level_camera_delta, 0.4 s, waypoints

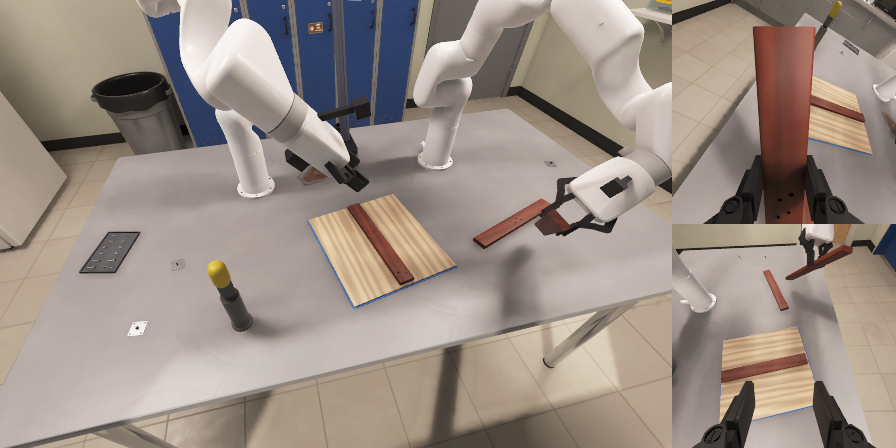R 24 342 485, 66 73 16, 20 3 -98, 58. L 463 460 464, -74 66 -16, -48 -35 80, 40. Camera 658, -1 71 71, 100 2 0

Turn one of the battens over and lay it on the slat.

R519513472543535485501 L409469484511488548490
